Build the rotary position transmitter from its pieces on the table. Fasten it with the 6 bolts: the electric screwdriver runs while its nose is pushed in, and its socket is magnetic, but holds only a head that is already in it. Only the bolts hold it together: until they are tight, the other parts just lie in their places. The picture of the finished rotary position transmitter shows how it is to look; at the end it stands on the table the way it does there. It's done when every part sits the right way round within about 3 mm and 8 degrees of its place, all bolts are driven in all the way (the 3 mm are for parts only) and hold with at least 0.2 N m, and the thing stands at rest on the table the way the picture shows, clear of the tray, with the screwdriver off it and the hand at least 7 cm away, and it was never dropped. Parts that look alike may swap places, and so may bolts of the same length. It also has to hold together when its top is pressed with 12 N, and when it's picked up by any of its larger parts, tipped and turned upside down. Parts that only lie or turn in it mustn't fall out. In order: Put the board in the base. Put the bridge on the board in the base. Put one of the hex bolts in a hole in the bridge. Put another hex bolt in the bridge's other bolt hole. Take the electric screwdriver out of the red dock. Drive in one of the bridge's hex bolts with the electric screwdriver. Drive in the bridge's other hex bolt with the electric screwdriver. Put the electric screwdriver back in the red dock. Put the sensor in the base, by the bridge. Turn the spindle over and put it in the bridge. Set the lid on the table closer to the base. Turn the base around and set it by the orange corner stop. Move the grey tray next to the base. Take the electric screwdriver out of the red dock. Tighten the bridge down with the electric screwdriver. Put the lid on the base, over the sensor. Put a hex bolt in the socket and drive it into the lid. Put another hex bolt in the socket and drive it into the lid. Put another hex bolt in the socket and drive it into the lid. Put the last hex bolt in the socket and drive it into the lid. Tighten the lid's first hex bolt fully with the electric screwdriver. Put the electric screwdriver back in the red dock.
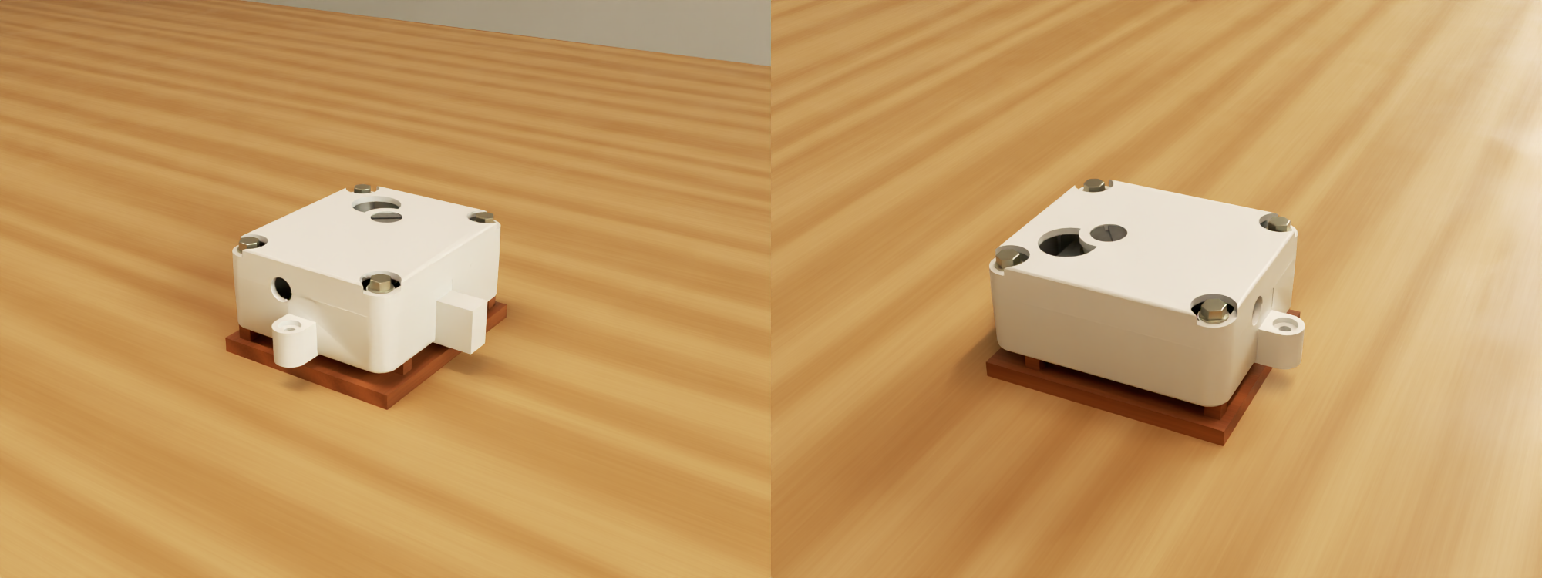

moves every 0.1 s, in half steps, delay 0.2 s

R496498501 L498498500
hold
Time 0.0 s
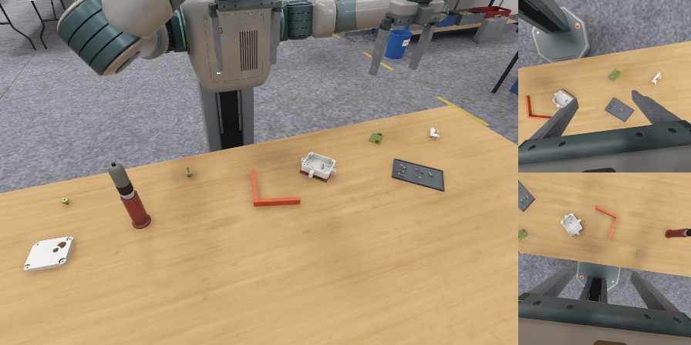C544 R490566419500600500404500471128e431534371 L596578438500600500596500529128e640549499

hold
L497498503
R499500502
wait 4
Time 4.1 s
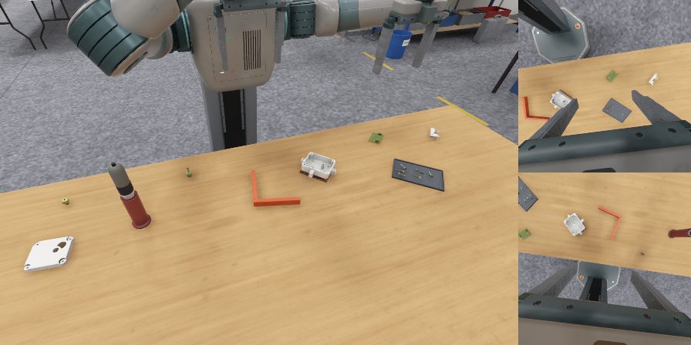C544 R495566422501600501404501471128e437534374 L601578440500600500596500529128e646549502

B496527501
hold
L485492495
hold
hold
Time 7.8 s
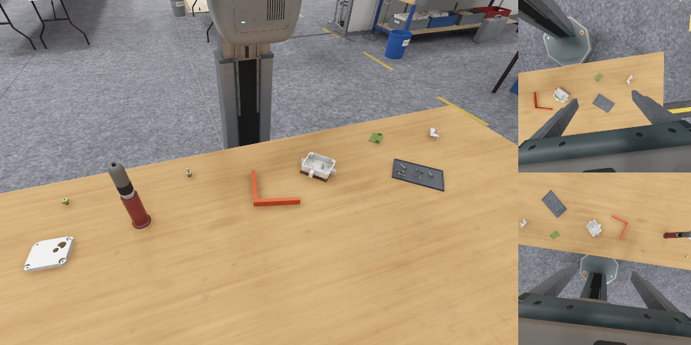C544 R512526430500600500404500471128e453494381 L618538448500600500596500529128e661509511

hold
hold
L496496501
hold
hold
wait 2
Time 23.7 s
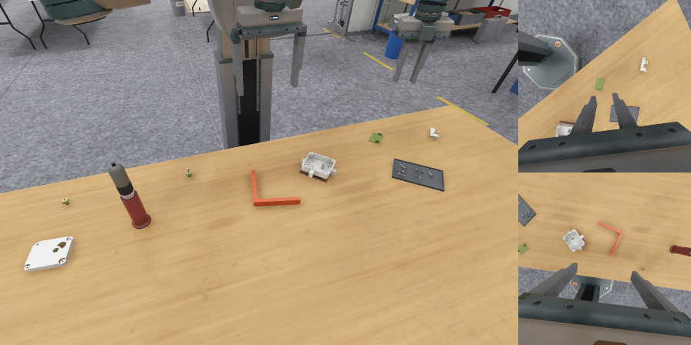C544 R502577401500600501404500470128e421518378 L612593447502600500597498477038e662527515

R473612437 L483606498500534498500
R472610441e466556514 L485598499500530498500
R475606446e473562515 L488588501500522498500e495532477
R479600454 L490576502498516499500
R483592461 L492564502498510499500
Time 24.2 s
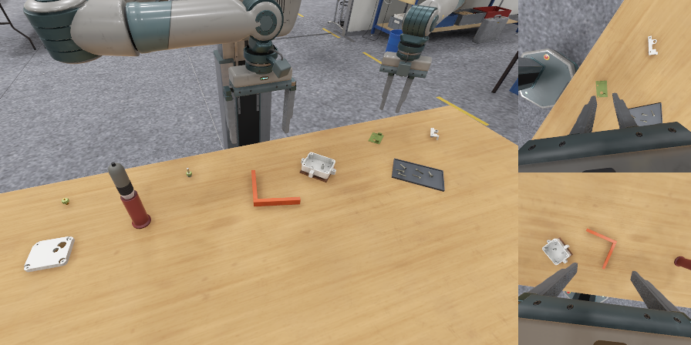C544 R497601387500600501404500471128e412534381 L609618447503600499587497451038e661536512

R485582471 L494554501
R487570480 L498540499
R491560490 L498524500
R495546495 L498508500500500500500
R498526499
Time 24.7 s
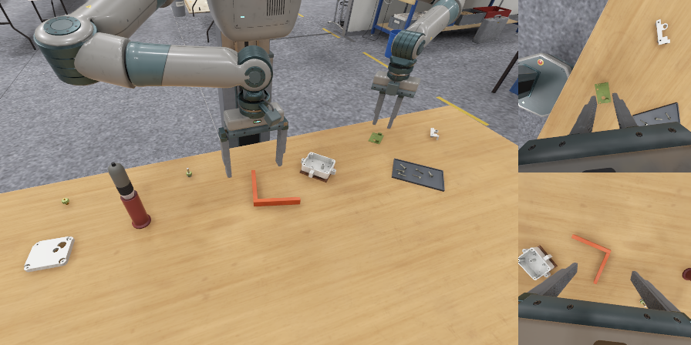C544 R494621379500600501404500471128e409544383 L608632447503600498583496444038e660541509

hold
hold
hold
hold
hold
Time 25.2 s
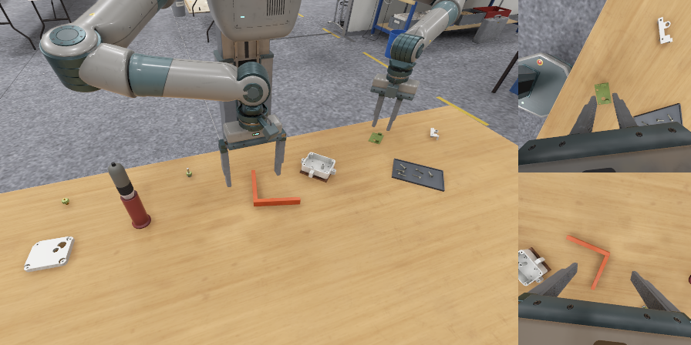C544 R493627378500600500404500471128e409548384 L608633447503600498583496444038e660542509

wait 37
L499500502500500500494
L504512507
L511528514
L514542517
L511546514498498500500
L506542509
L503534503
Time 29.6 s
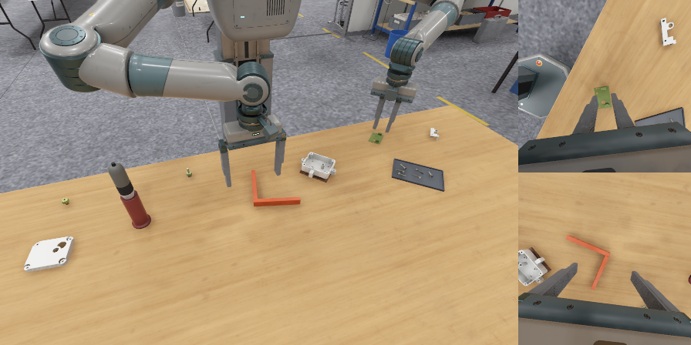C544 R493627378500600500404500471128e409548384 L609636448503600498583496444032e660543510

L500522502
hold
hold
hold
L498498500500500500468
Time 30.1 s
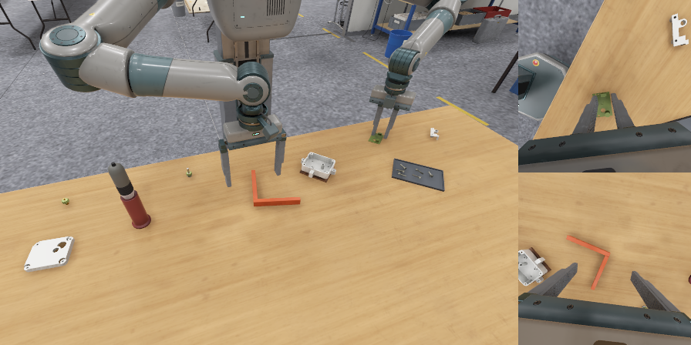C544 R493627378500600500404500471128e409548384 L611644449503600498583496445032e660545511

hold
hold
hold
hold
L499498502
hold
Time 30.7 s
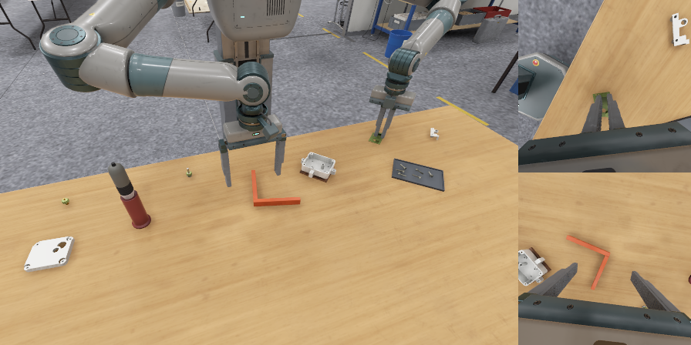C544 R493627378500600500404500471128e409548384 L611644449503600498583496445013e660545511

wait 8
L498492500
L498474500
L493450496500498500500
L474430486500490502500
L453426474503478503500
L431436461506460509500e491502428
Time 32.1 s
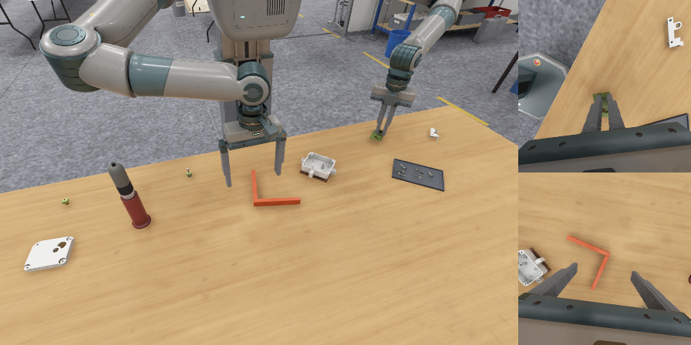C544 R493627378500600500404500471128e409548384 L610639449503600497584496445013e660544512

L417452452509446512500
L409468445511438514500
L405476444513434513500
L405480446513432513500
L406482448515430513500
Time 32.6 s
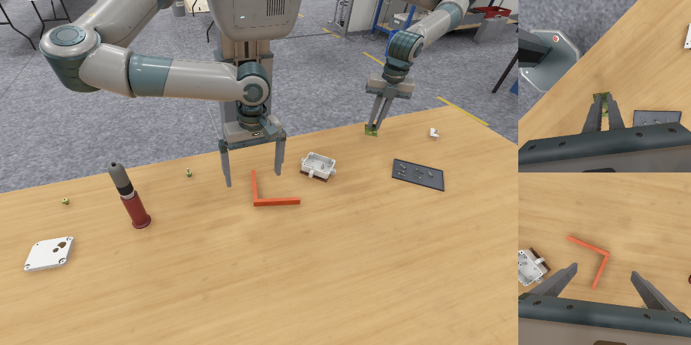C544 R493627378500600500404500471128e409548384 L595628440496600503597505476013e658545499

L408484448517430510500
L407484446519432510500e459524411
L409484443518432508500
L409484443520432508500
L411484445522432507500
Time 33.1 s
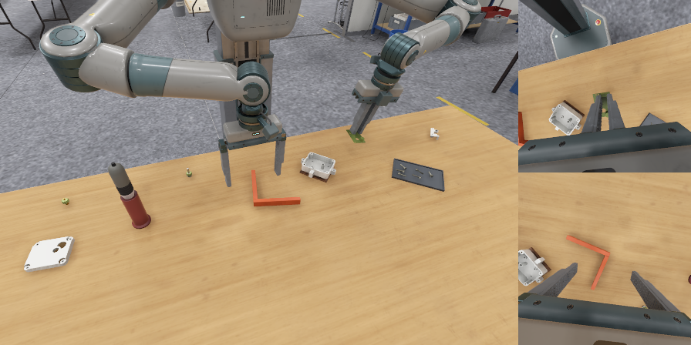C544 R493627378500600500404500471128e409548384 L578625429486598510597512522013e650551479

L412486447524434507500
L412490447524436505500
L412498449524442505500
L419508451519450504500
L428518455515462503500e446524447
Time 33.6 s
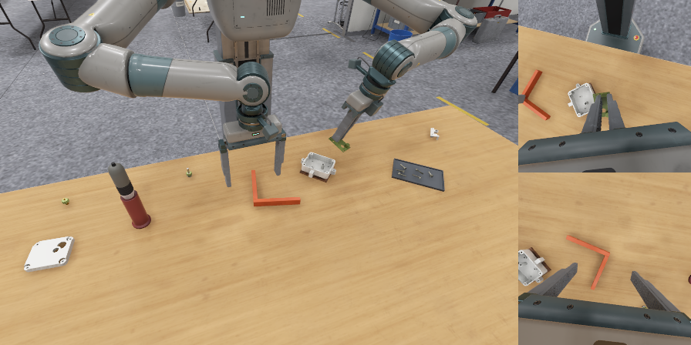C544 R493627378500600500404500471128e409548384 L557623416474595517571507570013e640556462

L443530466511474502500
L458538477506484501500
L474542487
L488536494
L496524501
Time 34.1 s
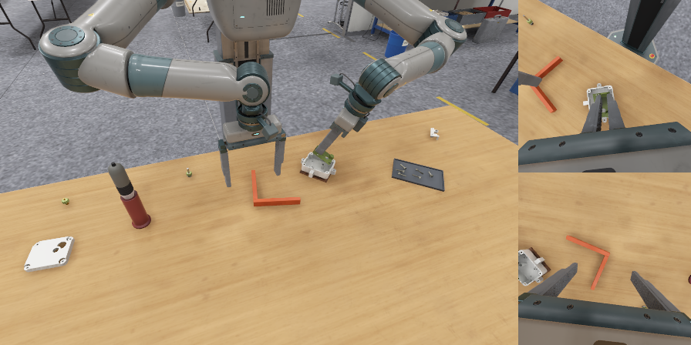C544 R493627378500600500404500471128e409548384 L544628408468593520553500585013e629561452

hold
hold
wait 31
L500498502500498500500
L499500502
L499504504
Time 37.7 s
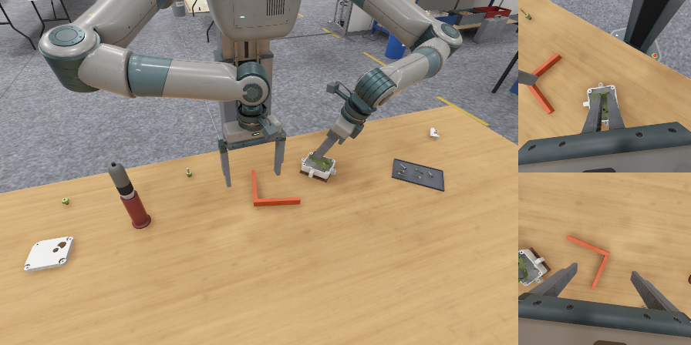C544 R493627378500600500404500471128e409548384 L543632407468593520552500585013e627564452

L499504504498498500500
L499504506
L501502506
L501502504
hold
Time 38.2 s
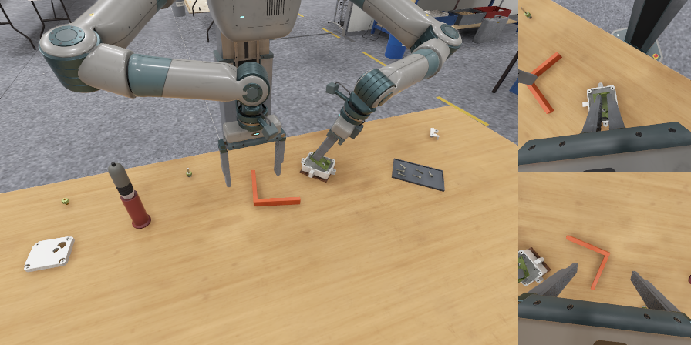C544 R493627378500600500404500471128e409548384 L543633408468593519551500586013e628565452

L499502502
hold
L497500505
hold
L497500505500500498500
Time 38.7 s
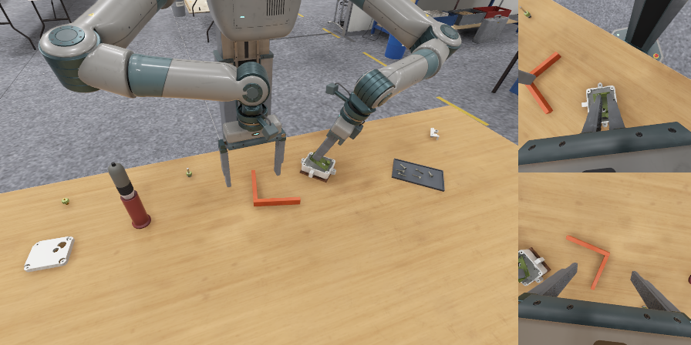C544 R493627378500600500404500471128e409548384 L543634408468593519551501586013e628565453

L497500503499500496500
L497502503496500493500
L497502503493500487500
L499504504490500484500
L499506504487500480500
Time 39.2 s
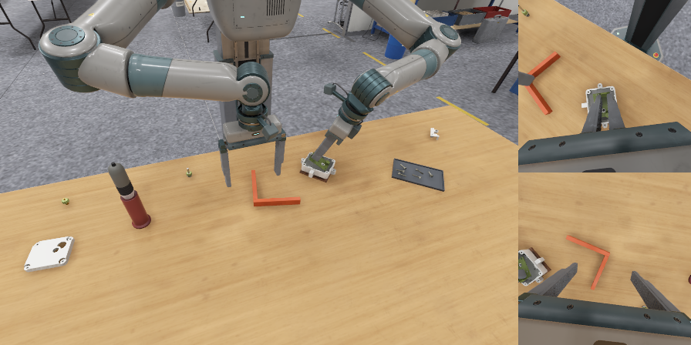C544 R493627378500600500404500471128e409548384 L543634408469593518551500586013e627565452

L499508504487500478500
L499508502487500478500
L499510502489500478500
L499510502487500478500
L499512502487500480500
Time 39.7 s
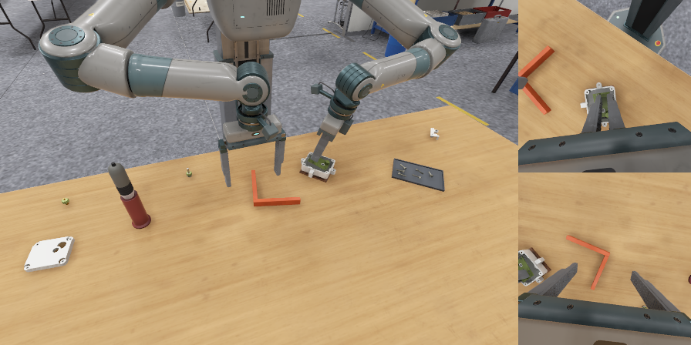C544 R493627378500600500404500471128e409548384 L542636409483598510551500586013e625564449

L499512502488500482500e479498480
L500512502491500486500
L500510502493500487500
hold
L500504502
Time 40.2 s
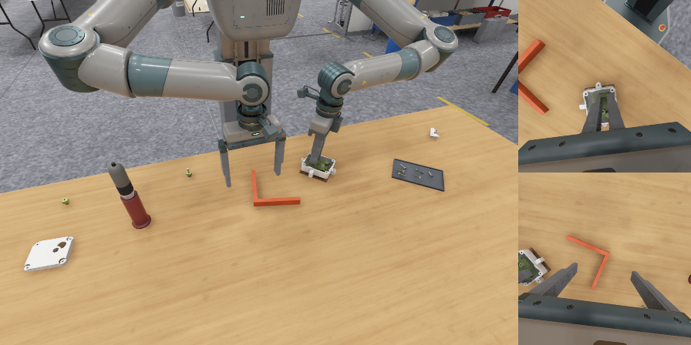C544 R493627378500600500404500471128e409548384 L542639409496600501551501586013e621564445

hold
hold
hold
hold
hold
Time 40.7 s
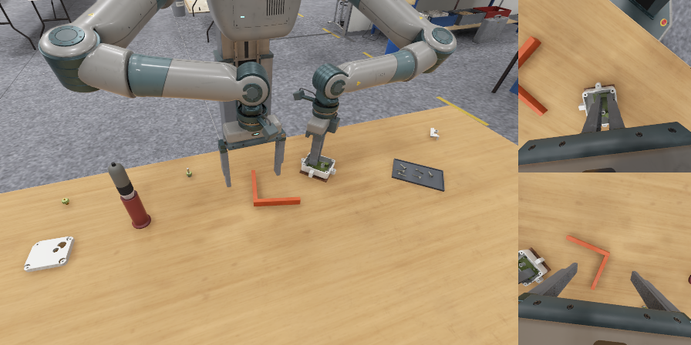C544 R493627378500600500404500471128e409548384 L542640409500600500551500586013e619565444

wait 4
L500498500500500498500
hold
L502500500
L502500501498500499500
hold
L500500502
hold
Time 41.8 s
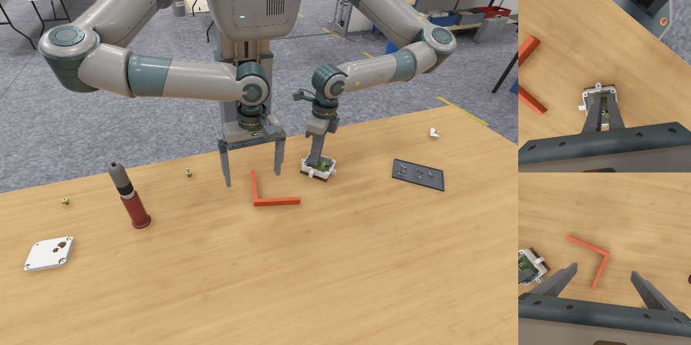C544 R493627378500600500404500471128e409548384 L542640409501600499551500586013e619565444

hold
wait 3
L500498502500500500515
L500498502500500500506
hold
hold
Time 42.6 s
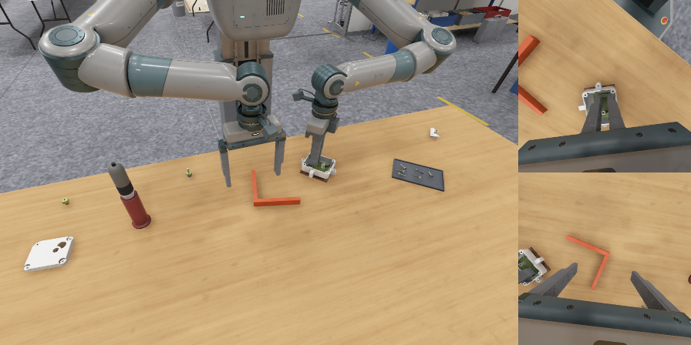C544 R493627378500600500404500471128e409548384 L542640409501600499551500586027e619565444

hold
L499488502
L499472502
L499452502
L499440504
L501448504
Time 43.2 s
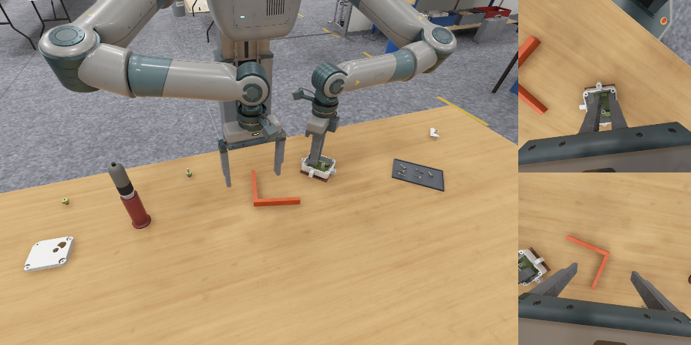C544 R493627378500600500404500471128e409548384 L542639409501600499551500586019e619564443

hold
hold
hold
hold
hold
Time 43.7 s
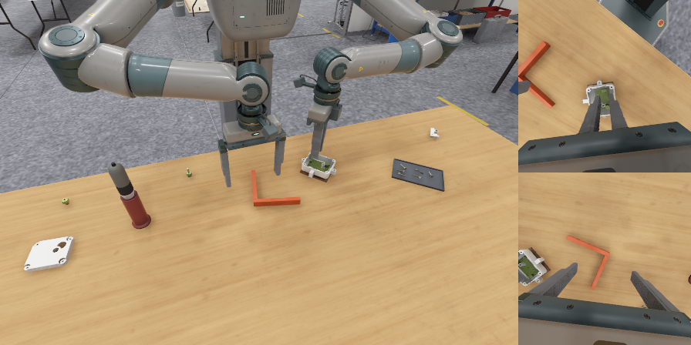C544 R493627378500600500404500471128e409548384 L542630409501600499551500586019e620560442

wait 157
L500498502500500500520
L507482504500502500500
L517462510
L543448519500508500500e543460519
L575448530500514498500
L601462538499524496500
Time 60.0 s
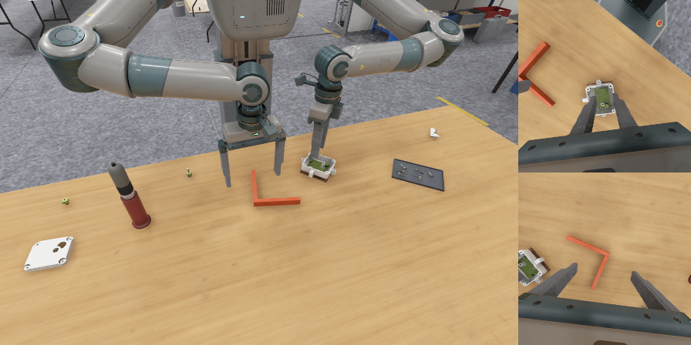C544 R493627378500600500404500471128e409548384 L543629409501600499551500586039e621559442

L617476545499534496500
R500498502 L622490546499544494500
L622496548500550492500e581460594
L622500546500552492500
L622500546500552492500
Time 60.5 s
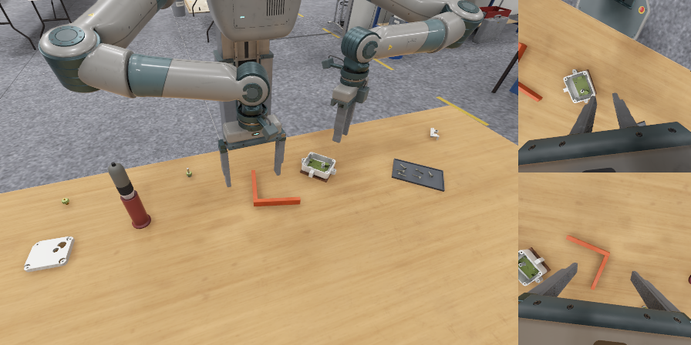C544 R493627378500600500404500471128e409548384 L563621417503600498567500575039e637550456

L622502546502552491500
L620500548502552489500
L620500548502552489500
L620502548502554489500e544462611
L622502546502554489500
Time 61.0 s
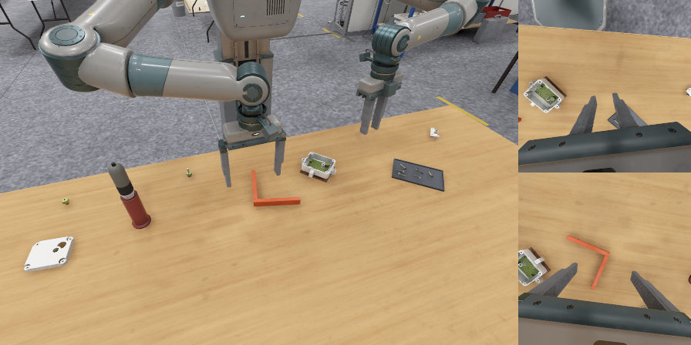C544 R493627378500600500404500471128e409547384 L589621426507600496590495544039e652542478

L623502545504554489500
L625500545504552489500
L626500547504552489500
L626500547504552489500
L624498547505552486500
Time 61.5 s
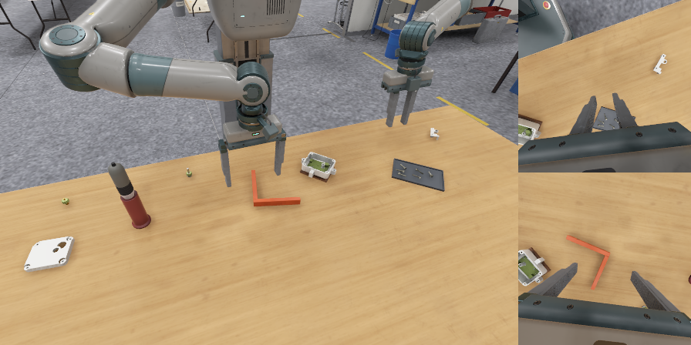C544 R493627378500600500404500471128e409547384 L615622435512599493599488506039e660535503

L622500546505550486500
L619504542506546488500
L610510540504540491500
L597516537504532493500
L581526532503522493500
